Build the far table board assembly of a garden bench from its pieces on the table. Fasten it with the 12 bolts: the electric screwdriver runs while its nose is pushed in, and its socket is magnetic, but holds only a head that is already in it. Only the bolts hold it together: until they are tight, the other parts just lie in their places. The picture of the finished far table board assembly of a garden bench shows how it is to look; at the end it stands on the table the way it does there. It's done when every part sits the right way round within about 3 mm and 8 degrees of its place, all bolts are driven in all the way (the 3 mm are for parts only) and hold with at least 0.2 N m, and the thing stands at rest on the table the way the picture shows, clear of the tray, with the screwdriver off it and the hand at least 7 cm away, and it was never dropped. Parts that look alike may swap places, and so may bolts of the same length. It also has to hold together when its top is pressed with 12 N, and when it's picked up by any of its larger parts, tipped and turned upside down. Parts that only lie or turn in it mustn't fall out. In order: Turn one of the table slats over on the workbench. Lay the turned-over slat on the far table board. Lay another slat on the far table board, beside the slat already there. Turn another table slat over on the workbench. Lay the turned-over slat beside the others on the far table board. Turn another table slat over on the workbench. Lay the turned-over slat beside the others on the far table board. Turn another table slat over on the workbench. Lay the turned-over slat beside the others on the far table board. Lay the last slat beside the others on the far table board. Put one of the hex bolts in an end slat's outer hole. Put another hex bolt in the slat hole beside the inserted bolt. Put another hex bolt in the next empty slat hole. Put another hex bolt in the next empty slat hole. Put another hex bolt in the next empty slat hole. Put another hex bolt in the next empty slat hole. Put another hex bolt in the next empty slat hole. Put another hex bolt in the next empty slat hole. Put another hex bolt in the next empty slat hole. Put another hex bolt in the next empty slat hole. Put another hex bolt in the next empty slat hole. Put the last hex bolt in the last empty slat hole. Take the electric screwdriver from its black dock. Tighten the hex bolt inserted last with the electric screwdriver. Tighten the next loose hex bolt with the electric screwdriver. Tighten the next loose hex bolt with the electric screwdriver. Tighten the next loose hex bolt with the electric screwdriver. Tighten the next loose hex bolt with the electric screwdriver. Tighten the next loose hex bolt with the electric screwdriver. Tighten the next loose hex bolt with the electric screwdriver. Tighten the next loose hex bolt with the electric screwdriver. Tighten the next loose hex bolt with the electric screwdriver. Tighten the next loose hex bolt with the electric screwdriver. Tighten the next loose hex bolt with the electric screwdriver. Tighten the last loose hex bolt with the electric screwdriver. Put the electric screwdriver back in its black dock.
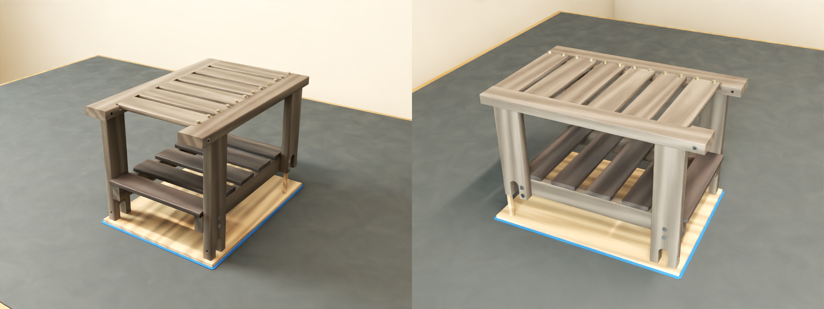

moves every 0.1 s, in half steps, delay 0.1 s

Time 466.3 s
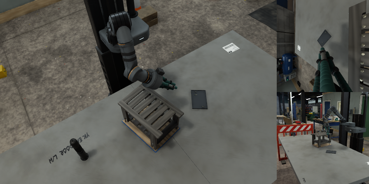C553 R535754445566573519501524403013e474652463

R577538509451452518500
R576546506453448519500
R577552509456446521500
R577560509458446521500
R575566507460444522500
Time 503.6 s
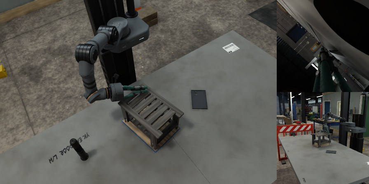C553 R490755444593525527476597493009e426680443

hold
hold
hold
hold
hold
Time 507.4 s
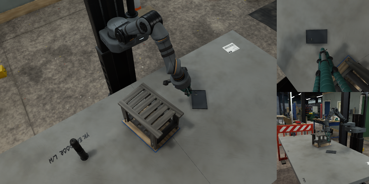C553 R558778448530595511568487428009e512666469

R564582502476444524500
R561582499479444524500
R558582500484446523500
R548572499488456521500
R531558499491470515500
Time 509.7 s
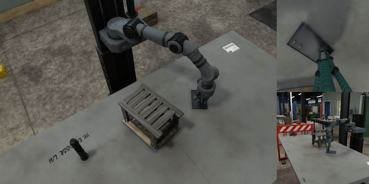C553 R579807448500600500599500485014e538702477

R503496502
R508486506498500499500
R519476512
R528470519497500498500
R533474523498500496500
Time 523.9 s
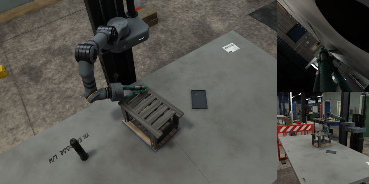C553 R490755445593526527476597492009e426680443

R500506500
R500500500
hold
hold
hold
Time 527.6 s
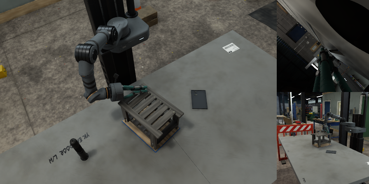C553 R490755445593526527476597492009e426680443

hold
hold
R502498501
R500498503
hold
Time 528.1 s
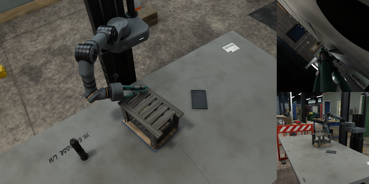C553 R490754445593526527476597492009e426680444

hold
R500502500
R500504500
R500506500
R500508500
R500500500
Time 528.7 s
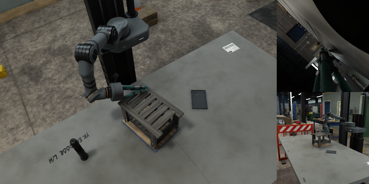C553 R490755445593525527476597492009e425680443

hold
hold
hold
hold
hold
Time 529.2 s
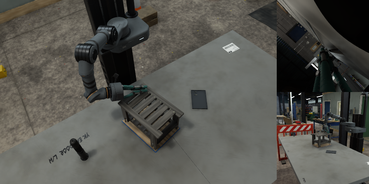C553 R490755445593526527476597492009e426680444

hold
hold
hold
hold
hold
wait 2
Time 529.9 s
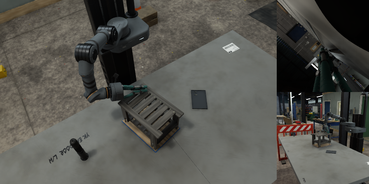C553 R490755445593526527476597492009e426680444

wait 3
R500498497
hold
R500500500
R500504500
R500506500
R500506500
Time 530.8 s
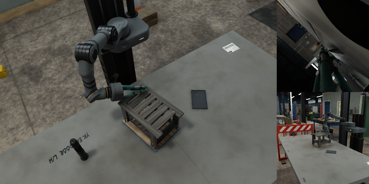C553 R490755445593526527476597492009e426680443

R500506500
R500506500
hold
hold
hold
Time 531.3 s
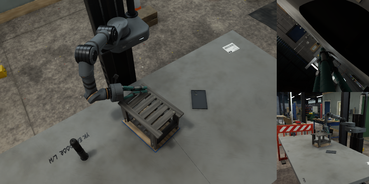C553 R490756445593526527476597492009e425681443

hold
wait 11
R500500500500500500505
hold
hold
R502500501
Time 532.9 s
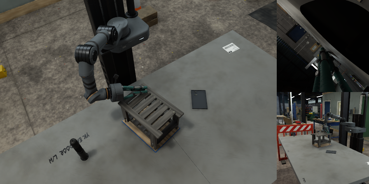C553 R490756445593526527476597492014e425681443

hold
hold
hold
hold
hold
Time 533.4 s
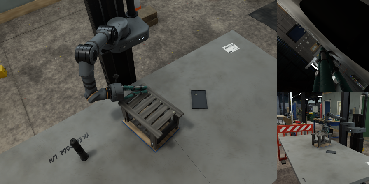C553 R490756445593526527476597492014e426681443

hold
hold
hold
hold
hold
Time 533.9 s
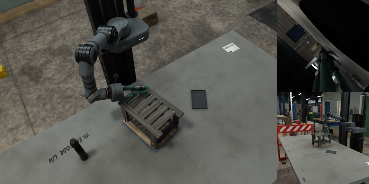C553 R490756445593526527476597492014e426681443

hold
hold
hold
hold
hold
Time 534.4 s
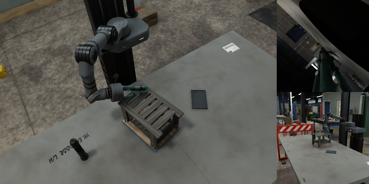C553 R490756445593526527476597492014e426681443

hold
hold
hold
hold
hold
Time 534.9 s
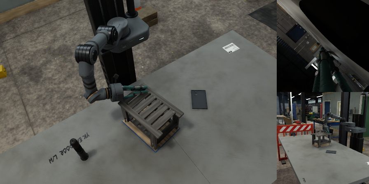C553 R490756445593526527476597492014e426681443

hold
hold
hold
hold
hold
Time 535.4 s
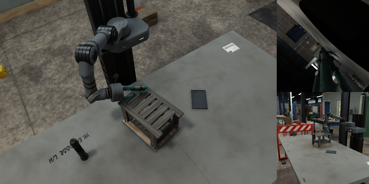C553 R490756445593526527476597492014e426681443

hold
hold
hold
hold
hold
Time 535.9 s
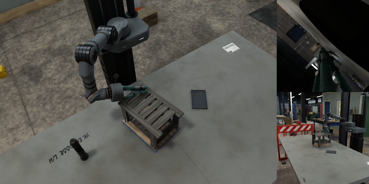C553 R490756445593526527476597492014e426681443

hold
hold
hold
hold
hold
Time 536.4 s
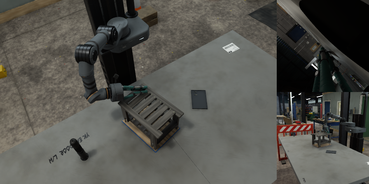C553 R490756445593526527476597492014e426681443

hold
hold
hold
hold
hold
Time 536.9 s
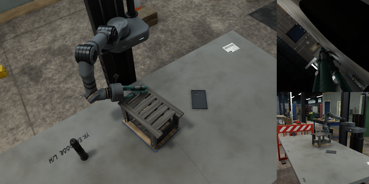C553 R490756445593526527476597492014e426681443

hold
hold
R498498499
R497496500
R497484500
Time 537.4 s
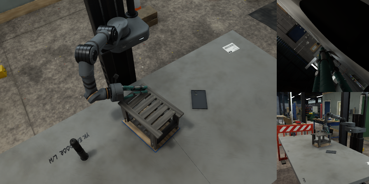C553 R490756445593526527475597492014e425680443

R500468500
R515468504486496502503
R542488515460488507500
R566506523440480509500
R574514525433474511496
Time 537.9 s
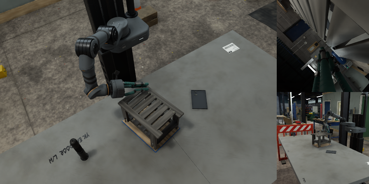C553 R495751447590534526473592472017e434668448

R573514523433470511500
R570512524435466513500
R572514525436462514500
R573516526438460515500
R573518526441458515500
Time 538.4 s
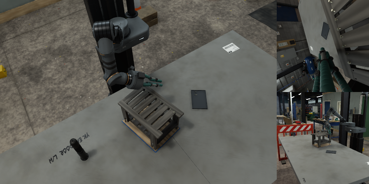C553 R515755453577559524483554418013e458654458

R572522525443456514500
R572528525445452516500
R572534525448450518500
R572540525451446518500
R572544525455444519500
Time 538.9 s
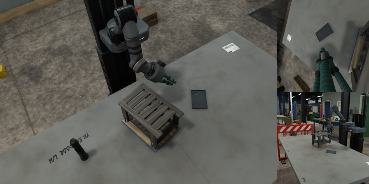C553 R535762460557580518521506402013e483650470

R570548524457444520500
R570554524460442519500
R570560524463440522500
R570562524467438523500
R571562522470436522500
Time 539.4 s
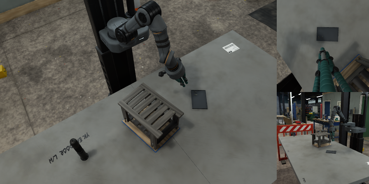C553 R554777467533594511571483432013e512657479

R568564523474438523500
R567564524477438523500
R567566521480438525500
R558564517484444523500
R540554511488460519500
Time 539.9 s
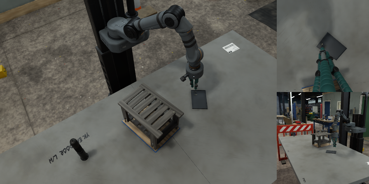C553 R573794474507600504599493487013e539675490

R521536506493478509500
R506516499496492505500
hold
hold
R500500500
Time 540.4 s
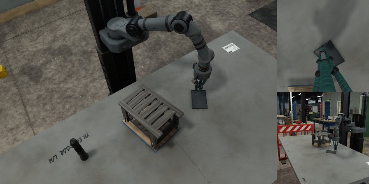C553 R577800475499600500600501502013e543681492

hold
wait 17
R497502498
R487508485501500506500
R479514471500498513500
R479518468499498514500
